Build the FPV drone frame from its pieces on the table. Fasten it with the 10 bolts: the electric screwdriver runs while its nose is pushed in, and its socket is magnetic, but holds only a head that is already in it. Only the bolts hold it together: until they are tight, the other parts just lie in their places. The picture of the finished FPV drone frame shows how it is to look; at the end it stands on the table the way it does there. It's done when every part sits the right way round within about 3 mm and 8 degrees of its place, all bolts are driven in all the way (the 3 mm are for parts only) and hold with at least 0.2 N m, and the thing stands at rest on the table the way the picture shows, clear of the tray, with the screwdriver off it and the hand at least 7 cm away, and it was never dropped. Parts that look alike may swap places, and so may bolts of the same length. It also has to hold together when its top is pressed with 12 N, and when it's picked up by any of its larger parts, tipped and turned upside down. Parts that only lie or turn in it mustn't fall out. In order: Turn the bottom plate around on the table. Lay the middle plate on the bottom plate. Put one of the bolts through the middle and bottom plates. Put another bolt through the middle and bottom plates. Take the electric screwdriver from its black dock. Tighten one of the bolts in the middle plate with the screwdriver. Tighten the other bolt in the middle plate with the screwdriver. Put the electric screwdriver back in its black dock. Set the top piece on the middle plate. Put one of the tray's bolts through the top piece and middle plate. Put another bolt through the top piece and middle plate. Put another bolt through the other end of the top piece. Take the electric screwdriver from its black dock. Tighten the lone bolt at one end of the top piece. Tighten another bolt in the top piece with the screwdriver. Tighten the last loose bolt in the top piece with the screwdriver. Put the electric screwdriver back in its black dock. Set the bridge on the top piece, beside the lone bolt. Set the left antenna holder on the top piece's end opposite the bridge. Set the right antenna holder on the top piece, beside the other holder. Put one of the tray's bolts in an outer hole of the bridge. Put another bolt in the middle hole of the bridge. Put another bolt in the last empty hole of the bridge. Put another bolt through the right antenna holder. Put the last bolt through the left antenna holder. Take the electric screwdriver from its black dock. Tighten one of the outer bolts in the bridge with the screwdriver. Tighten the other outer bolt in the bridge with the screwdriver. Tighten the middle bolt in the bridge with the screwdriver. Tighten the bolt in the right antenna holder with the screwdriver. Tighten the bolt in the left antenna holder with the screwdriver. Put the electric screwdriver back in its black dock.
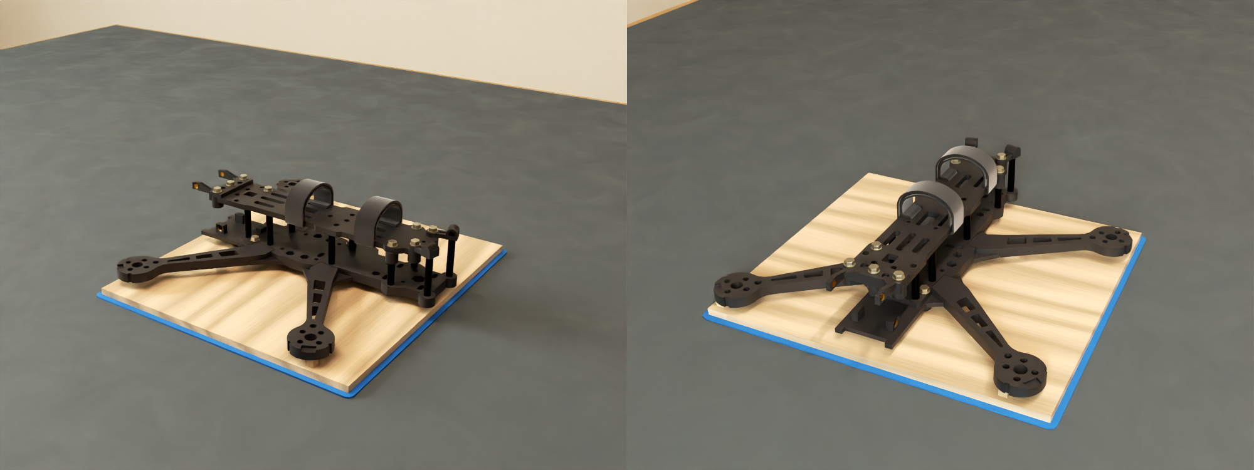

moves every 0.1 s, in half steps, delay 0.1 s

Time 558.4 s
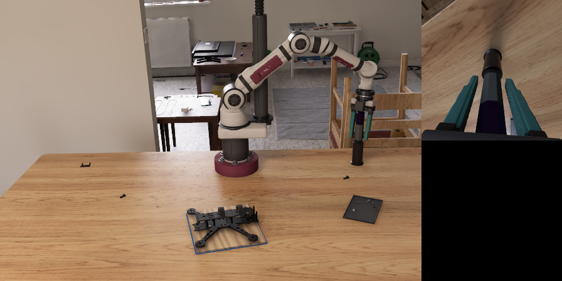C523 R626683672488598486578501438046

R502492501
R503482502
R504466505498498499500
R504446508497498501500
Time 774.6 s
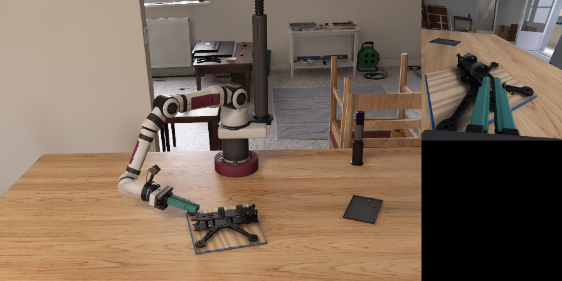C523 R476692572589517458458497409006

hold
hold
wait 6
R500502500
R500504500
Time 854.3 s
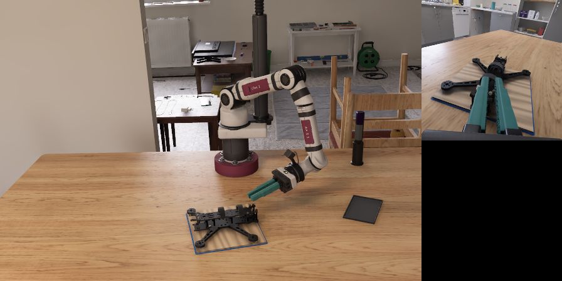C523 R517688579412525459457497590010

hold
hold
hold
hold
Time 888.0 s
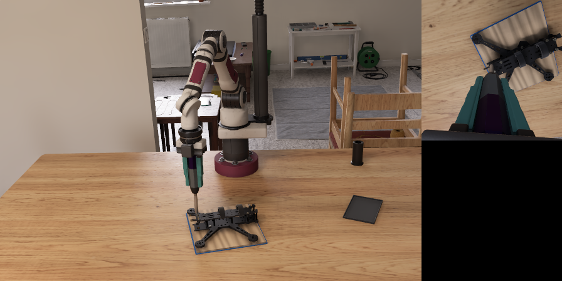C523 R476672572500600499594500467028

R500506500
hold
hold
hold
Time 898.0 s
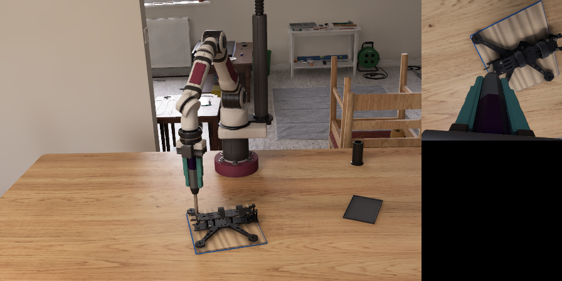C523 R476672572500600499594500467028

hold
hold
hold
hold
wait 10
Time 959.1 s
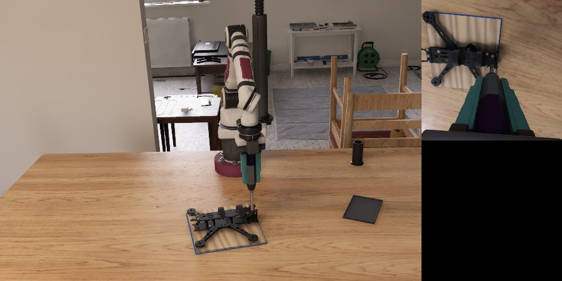C523 R519671573500600500598500517028

R500506500
hold
R500506500
hold
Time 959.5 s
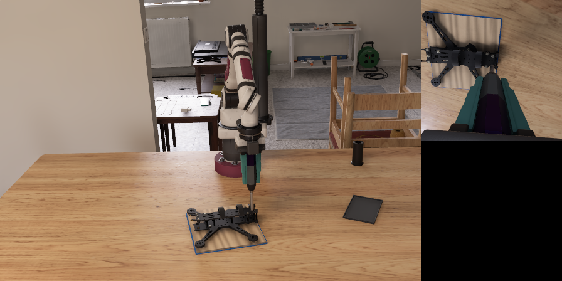C523 R519672573500600500598500517028

R500506500
hold
hold
hold
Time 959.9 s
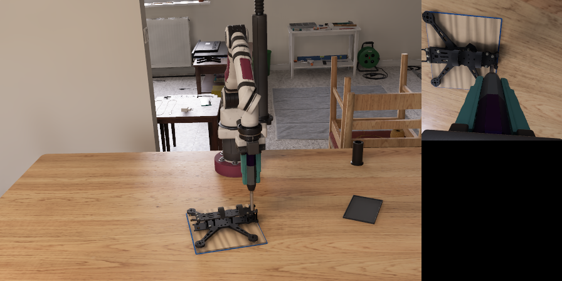C523 R519672573500600500598500517028

R500506500
hold
hold
hold
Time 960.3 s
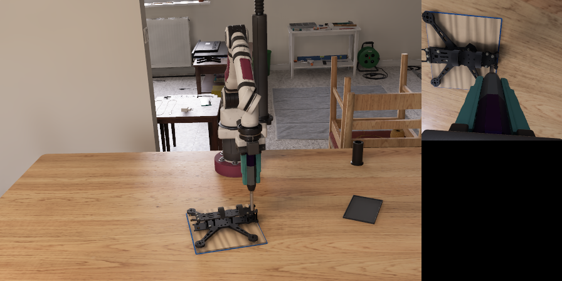C523 R519672573500600500598500517028

R500506500
hold
hold
hold
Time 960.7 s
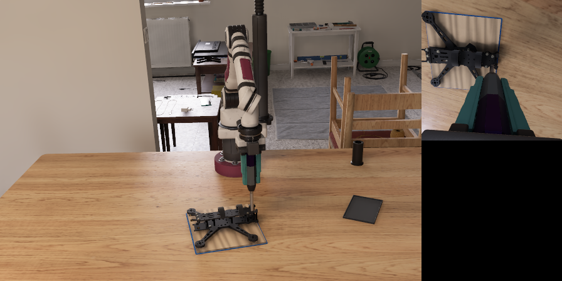C523 R519672573500600500598500517028

hold
R500506500
hold
hold
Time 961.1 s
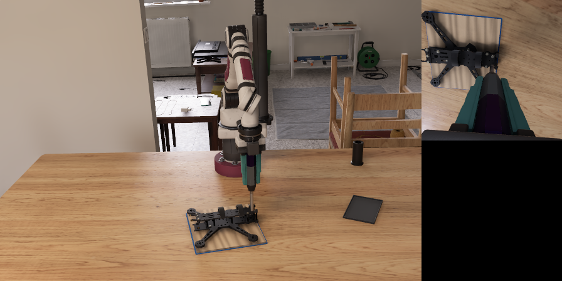C523 R519672573500600500598500517028

hold
hold
R500506500
hold
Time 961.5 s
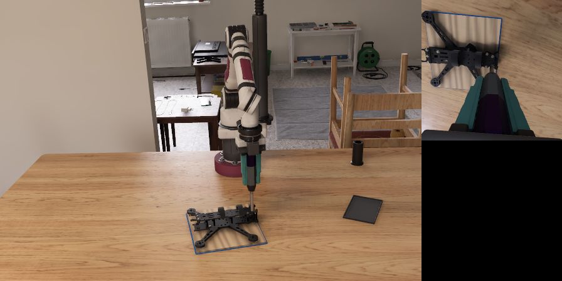C523 R519672573500600500598500517028

hold
hold
hold
R500506500
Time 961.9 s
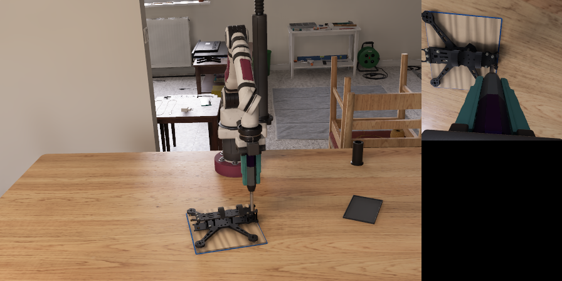C523 R519672573500600500598500517028

hold
hold
hold
hold
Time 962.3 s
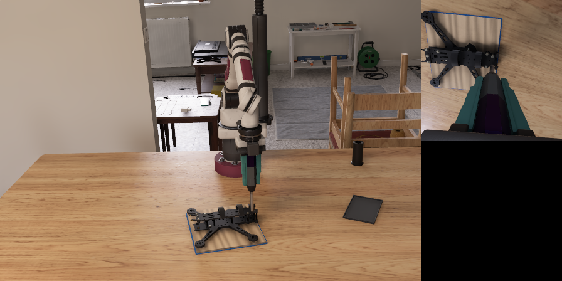C523 R519672573500600500598500517028

R500506500
hold
hold
hold
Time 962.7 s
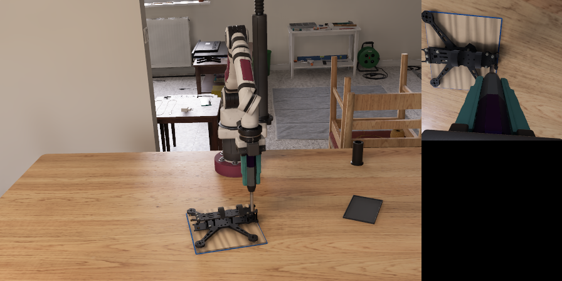C523 R519673573499600500598501518028

R500506500
hold
hold
hold
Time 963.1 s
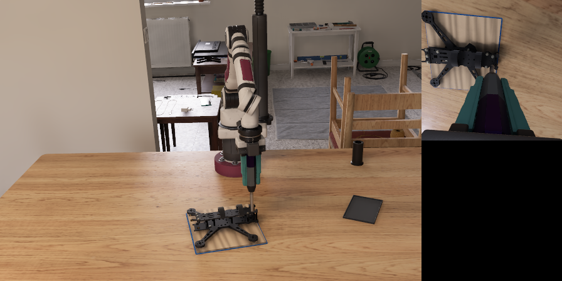C523 R519673573500600500598500517028

hold
R500506500
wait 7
R500504500
R498500499499500497500
R498498499499496497500
R500498500498494499500
R500496500498492499500
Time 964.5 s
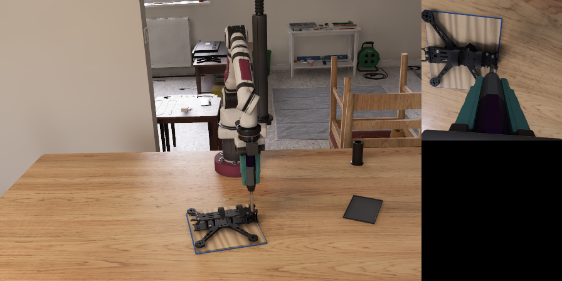C523 R518672573501600500598499519028

R501496498500490500500
R501494498500492500500
R500490500
R500486500
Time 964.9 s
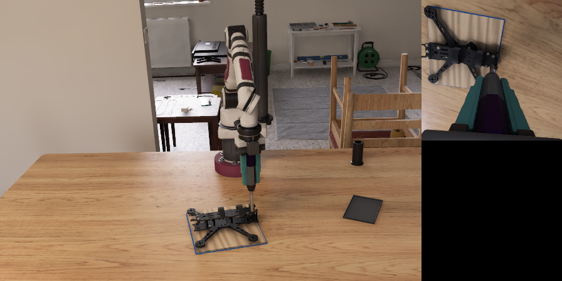C523 R518671573501600500597499525028

R500486500
R500490500
hold
hold
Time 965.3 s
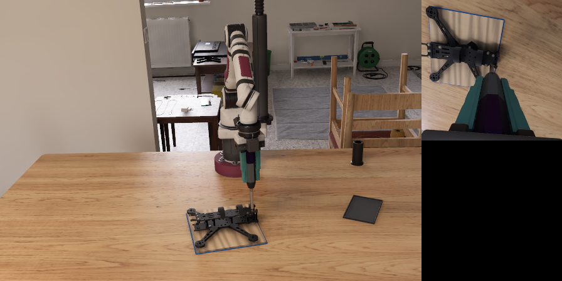C523 R518670573501600500597499525028

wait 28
R501496503
R500494507500502500500
R497494515500504500500
R497496519500506500500
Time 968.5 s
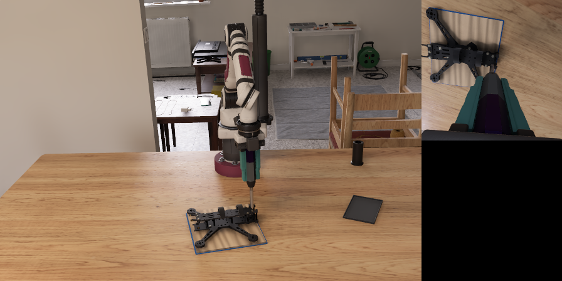C523 R518669574501600499597499523028

R495498521502506501500
R495498521502506501500
R496500517
R498502511500502500500
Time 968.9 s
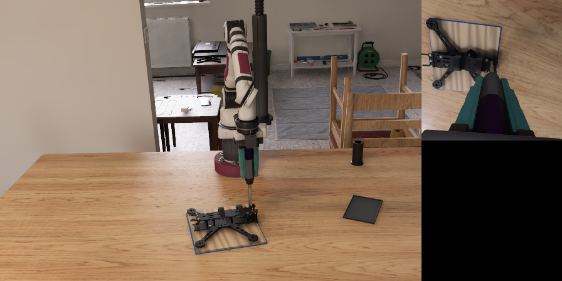C523 R517669578500600500598500519028

hold
hold
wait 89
R501500503
R501502503
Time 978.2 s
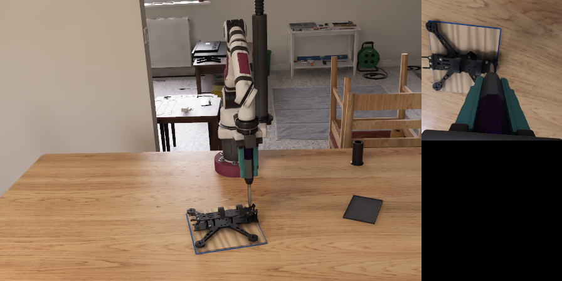C523 R517669579500600500598500519028

R501504503
R500504500
R500502500
R500500500
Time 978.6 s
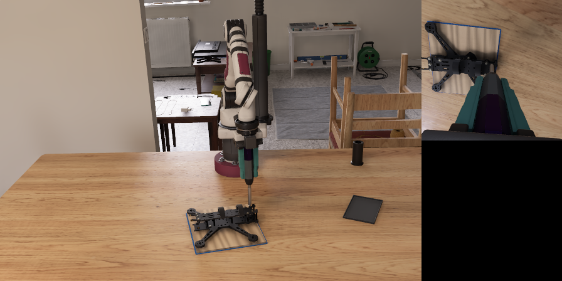C523 R517670579500600500598500519028

R500500500
R499500497
hold
R501502498
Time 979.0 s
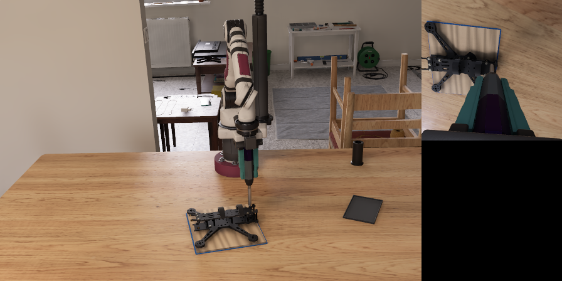C523 R517671579501600500598499519028

R501506498
R500508500
R500506500
hold
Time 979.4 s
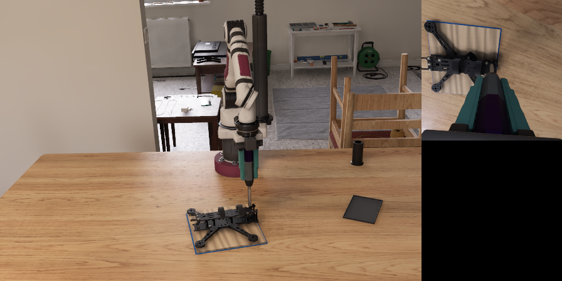C523 R517671579500600500598500519028

R500506500
hold
hold
R502506501
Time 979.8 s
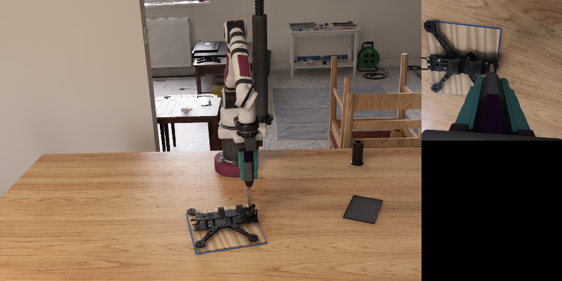C523 R517671579500600500598500519028

hold
hold
hold
R500506500
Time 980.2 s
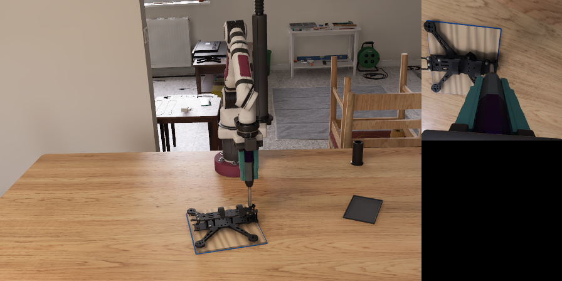C523 R517672579500600500598500519028

hold
hold
hold
hold
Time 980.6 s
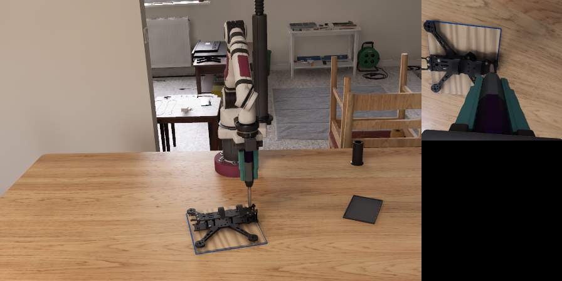C523 R517672579500600500598500519028

hold
hold
R500506500
hold
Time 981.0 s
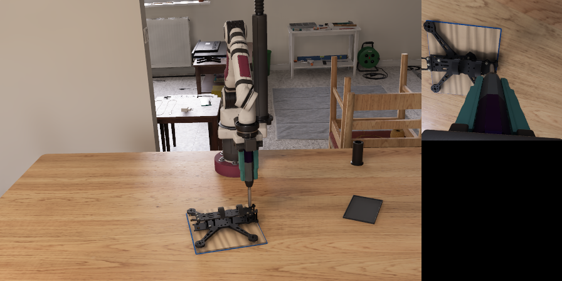C523 R517672579500600500598500519028

hold
R502506501
hold
hold
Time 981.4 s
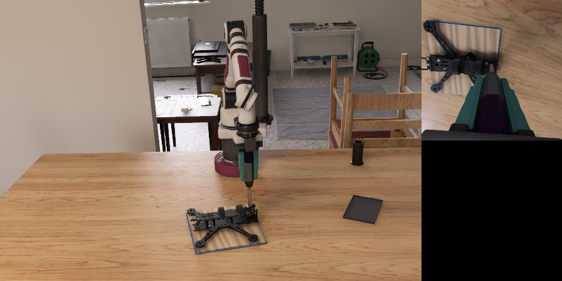C523 R517672579500600500598500519028

R500506500
hold
hold
hold
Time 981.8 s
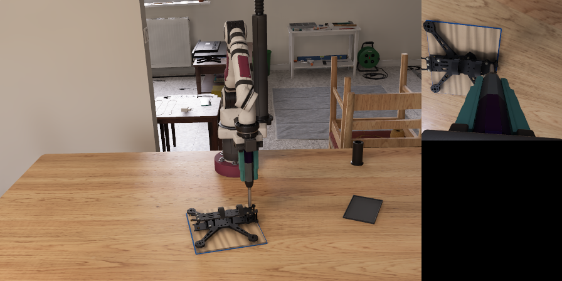C523 R517672579500600500598500519028

hold
hold
hold
R500506500
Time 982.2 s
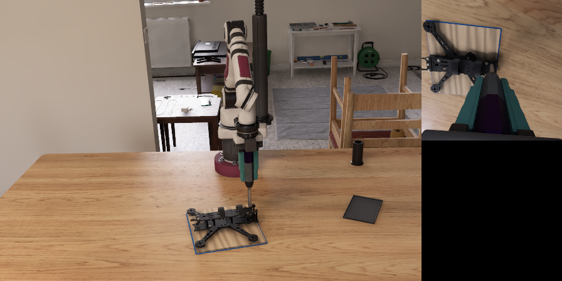C523 R517672579500600500598500519028

hold
hold
hold
R502506501
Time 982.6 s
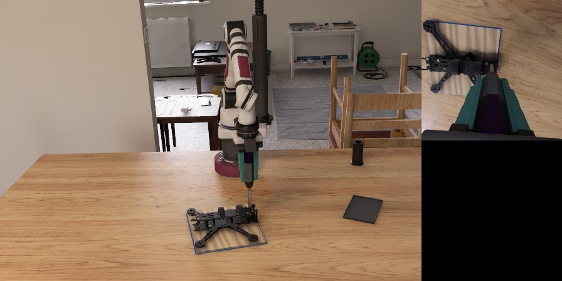C523 R517672579500600500598500519028

hold
hold
R500506500
hold
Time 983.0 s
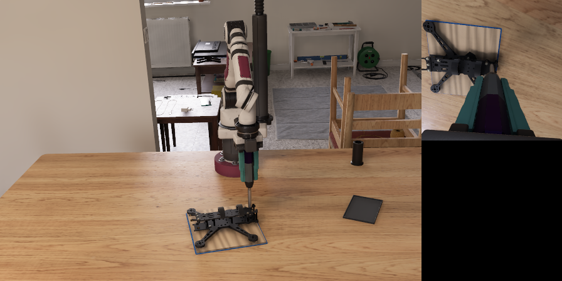C523 R517672579500600500598500519028

hold
hold
hold
hold
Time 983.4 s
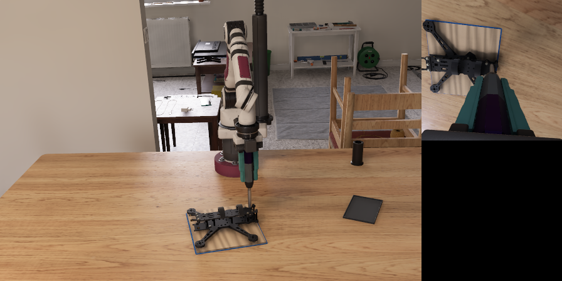C523 R517673579500600500598500520028

hold
hold
hold
hold
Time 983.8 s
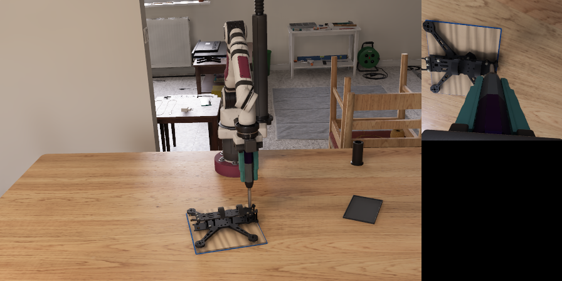C523 R517673579500600500598500519028

hold
hold
hold
hold
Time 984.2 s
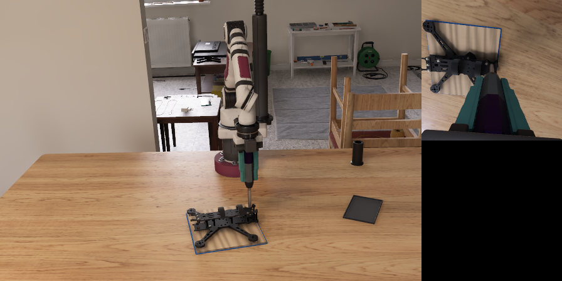C523 R517673579500600500598500519028

hold
hold
R502502501
R502498501
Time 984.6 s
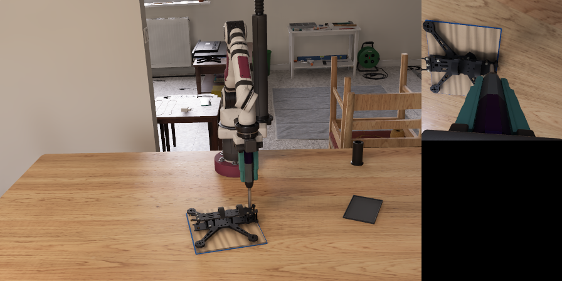C523 R517673579500600500598500519028

R500498500500496500500
R500498500501492498500
R500496500501490498500
R502494501500492500500
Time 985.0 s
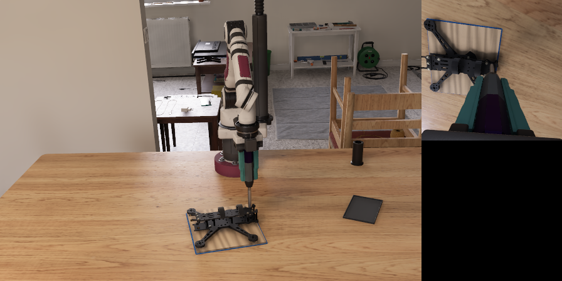C523 R517672579500600500597500523028

R502490501
R502488501
R500488500
R498490499
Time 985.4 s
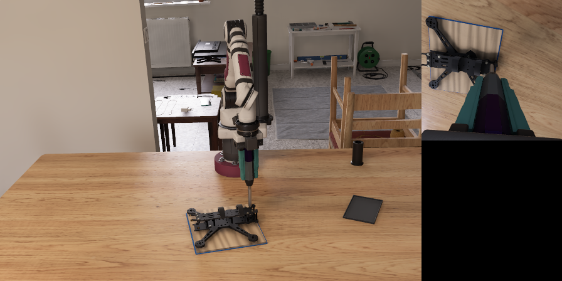C523 R518671579500600500597500525028

hold
R500496500
hold
hold
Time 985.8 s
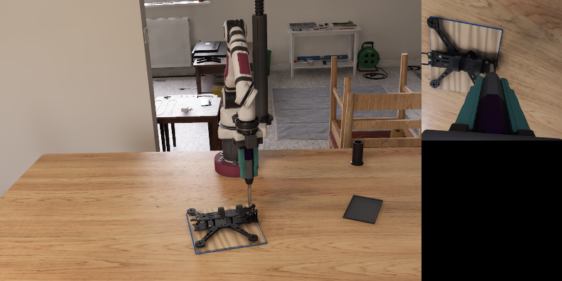C523 R517670579500600500597500525028

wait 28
R500494500
R500482500
R504468501500498500500
R513454499500496500500
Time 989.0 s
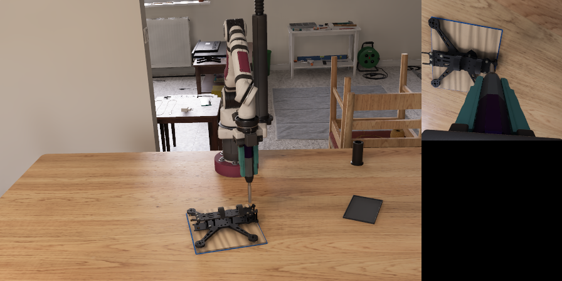C523 R518666579500600500597500526028

R530450499500490500500
R555462501500484500500
R579478505501478498500
R597490510501472498500
